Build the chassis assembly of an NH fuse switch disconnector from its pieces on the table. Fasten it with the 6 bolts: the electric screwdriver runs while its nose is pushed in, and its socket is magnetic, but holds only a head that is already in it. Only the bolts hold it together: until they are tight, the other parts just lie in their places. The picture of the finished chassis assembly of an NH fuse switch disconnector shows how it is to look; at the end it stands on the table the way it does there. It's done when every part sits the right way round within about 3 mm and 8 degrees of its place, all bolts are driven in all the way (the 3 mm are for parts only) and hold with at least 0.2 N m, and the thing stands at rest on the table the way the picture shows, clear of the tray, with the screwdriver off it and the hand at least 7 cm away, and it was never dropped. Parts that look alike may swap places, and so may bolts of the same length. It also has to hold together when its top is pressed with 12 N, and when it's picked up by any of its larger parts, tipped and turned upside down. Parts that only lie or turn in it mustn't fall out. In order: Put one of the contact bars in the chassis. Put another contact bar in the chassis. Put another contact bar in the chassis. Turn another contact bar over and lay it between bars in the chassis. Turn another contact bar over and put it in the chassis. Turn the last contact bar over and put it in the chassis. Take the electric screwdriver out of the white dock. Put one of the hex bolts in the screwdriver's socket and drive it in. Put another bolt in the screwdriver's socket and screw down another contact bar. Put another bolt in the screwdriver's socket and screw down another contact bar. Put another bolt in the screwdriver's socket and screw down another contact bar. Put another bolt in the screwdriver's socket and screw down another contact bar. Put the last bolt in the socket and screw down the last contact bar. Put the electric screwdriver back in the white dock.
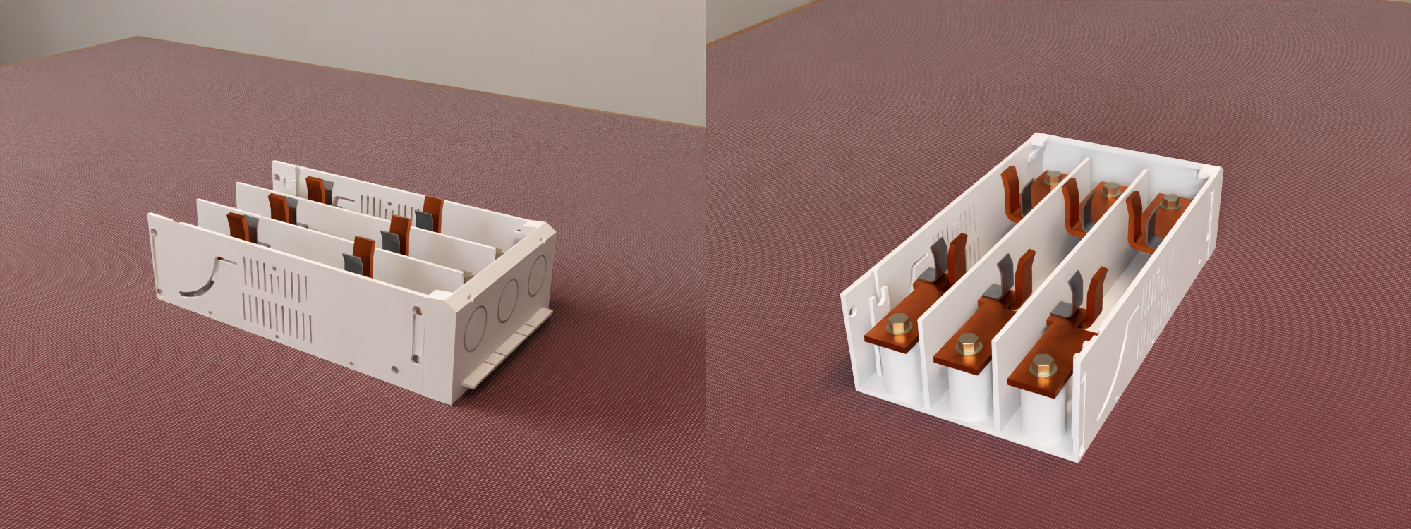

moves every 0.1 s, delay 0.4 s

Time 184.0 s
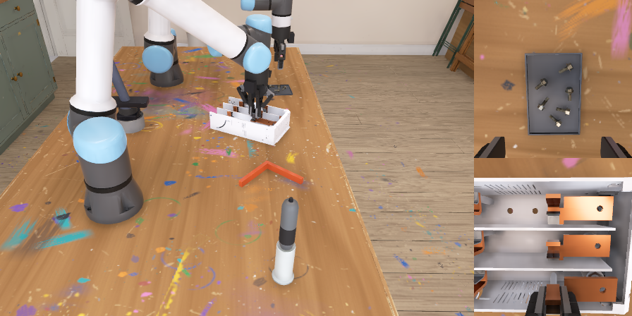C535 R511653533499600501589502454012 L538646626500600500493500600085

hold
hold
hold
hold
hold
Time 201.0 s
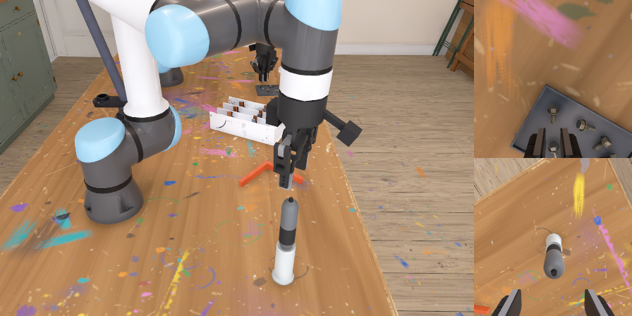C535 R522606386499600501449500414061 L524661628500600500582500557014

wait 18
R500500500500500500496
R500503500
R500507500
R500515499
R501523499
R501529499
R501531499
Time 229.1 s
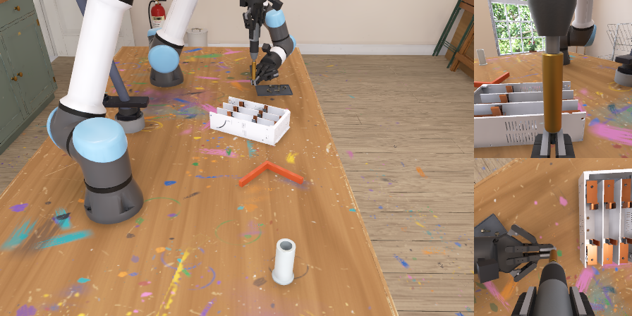C535 R511604588500600500449501414032 L513648589450523416414502551004

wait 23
R500501500 L500499500500500500514
R500500500
R500498500
hold
R500497500 L501500501
R500497500 L502499504
R498494498 L505498508
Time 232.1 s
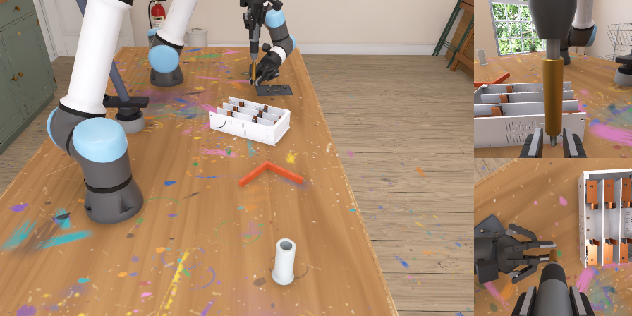C535 R511604588500600500449500414032 L513648589451523416414502551020

R494491495 L508497514500500499500
R488492490 L511496520502500496500
R481495484 L513497523504501492500
R474498478 L513499524507503487494
R468502473501500501500 L513502523510505482500
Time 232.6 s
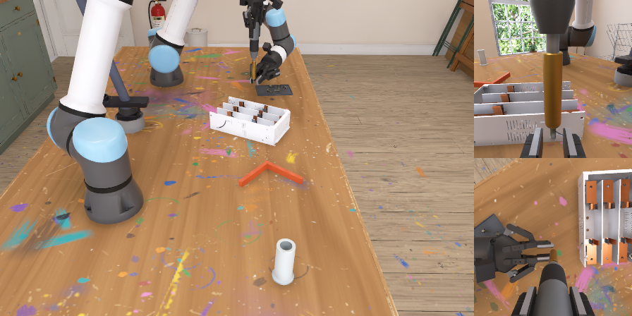C535 R511603588500600500449500414032 L513647590451523416414502551020

R467506472 L512504521512506478500
R470509474 L511505521514507476500
R477511480 L511505521515509476500
R485512487 L511505521516510476500
R492511494500500501500 L510505521517511478500
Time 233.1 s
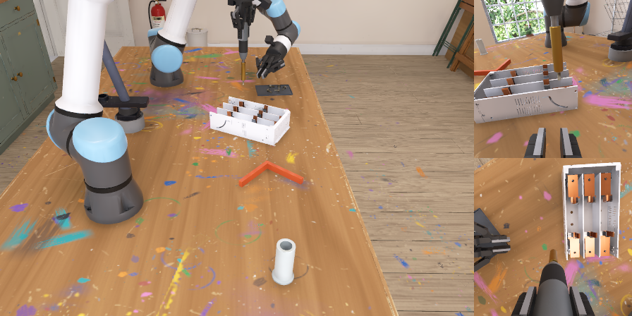C535 R500602577500600501449501414032 L520647603453540421417513555014

R496507498 L511504521517512478500
R499504500 L512505521518513479500
R500501500 L512505521519514480500
L511505521519515482500
L511504521519515482500
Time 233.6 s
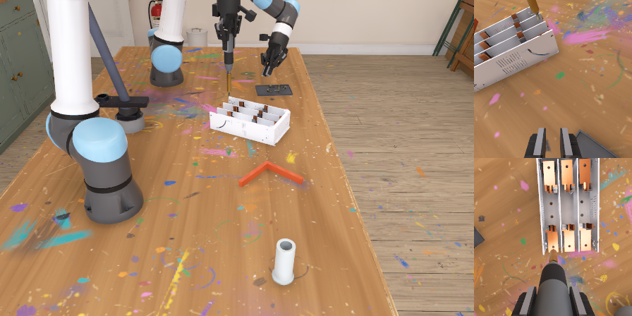C535 R489608568499600502449501414032 L526649615467576444437527573014

L510507519518514485500
L508511516516512488500
L506516512513509491500
L504518508509506494500
L502517504
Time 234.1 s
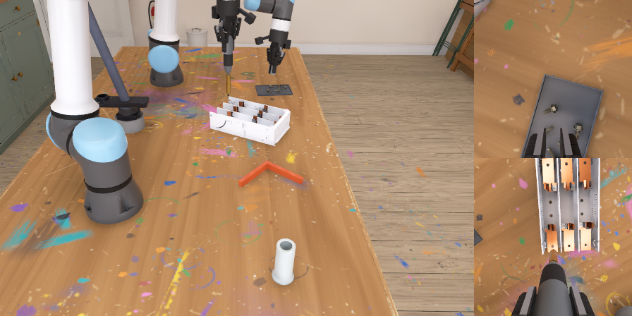C535 R489609568499600502449501414032 L533652627488597479468516593014

L500512500502501499500
L499507499
hold
hold
hold
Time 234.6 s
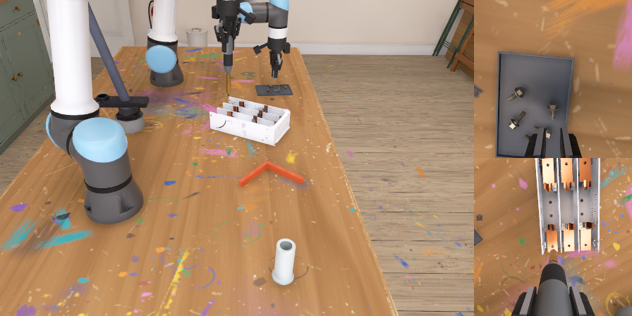C535 R489609568499600502449501414032 L536660633500600499483501599014

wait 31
R500502500
R500505501
R500510502
R500513502
R500512501
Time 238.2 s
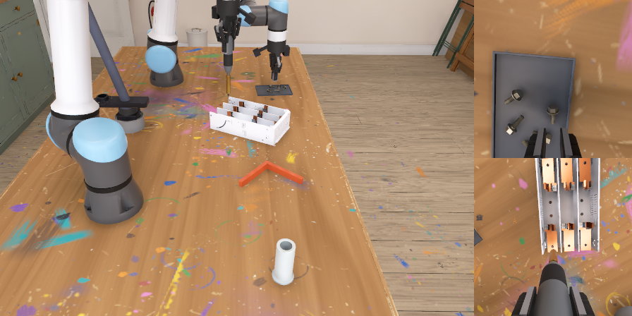C535 R489609568499600502449501414032 L536661633500600500484500599014

R500508500
R500504500
R500501500
R500500500
hold
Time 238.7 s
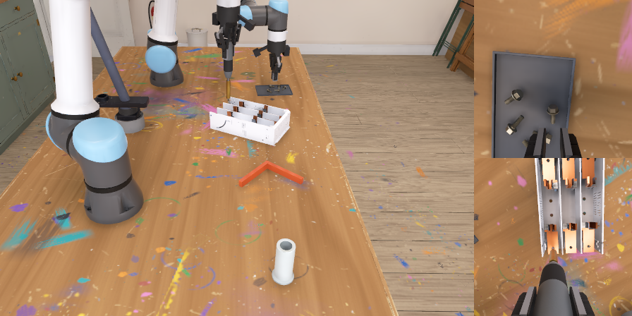C535 R489615568499600502449501414032 L536661633500600500484500599014

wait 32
R500500500
R500501500
R500502500
R500503500
R500503500
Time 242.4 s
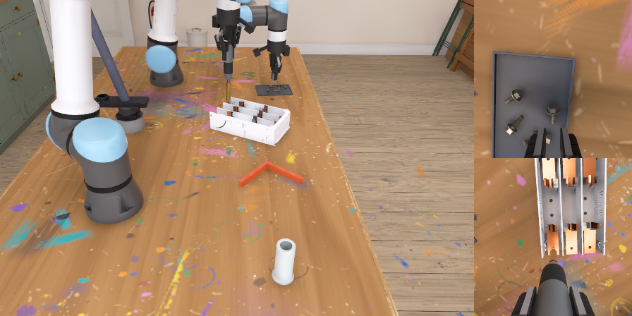C535 R489617568499600502449501414032 L536661633500600500484500599014

R500503500
hold
hold
hold
hold
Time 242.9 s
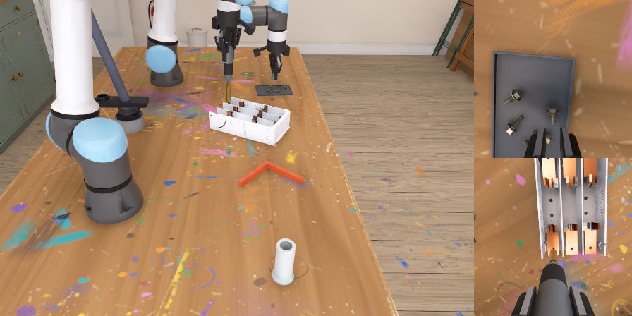C535 R489618568499600502449501414032 L536661633500600500484500599014

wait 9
R499501500
R499500500
R500498500
R500496500
R500496500
R500496500
hold
hold
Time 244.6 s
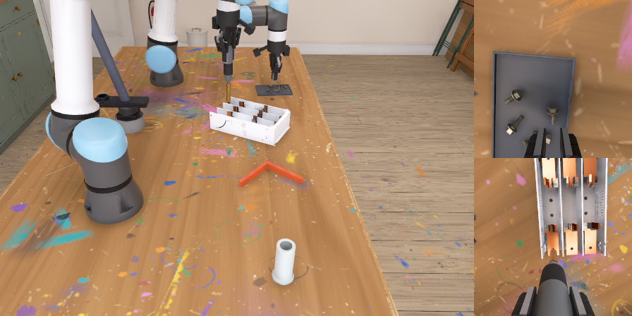C535 R489617568499600502449501414032 L536661633500600500484500599014

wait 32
R500500500
R500501500
R500503500
R500503500
R500503500
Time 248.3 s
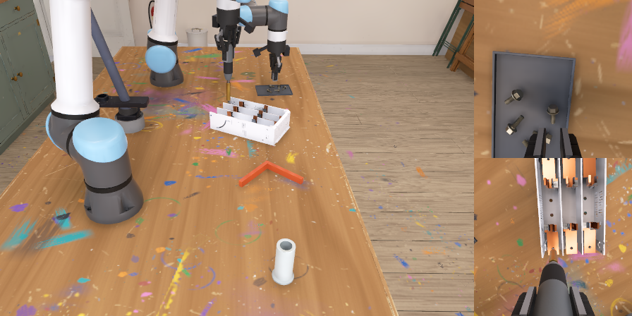C535 R489616568499600502449501414032 L536661633500600500484500599014

R500503500
hold
hold
hold
hold
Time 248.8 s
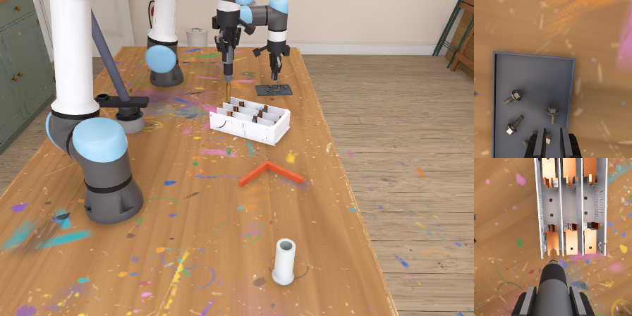C535 R489618568499600502449501414032 L536661633500600500484500599014

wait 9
R500502500
R500501500
R500499500
R500497500
R500495500
R500495500
R500497500
R500498500
hold
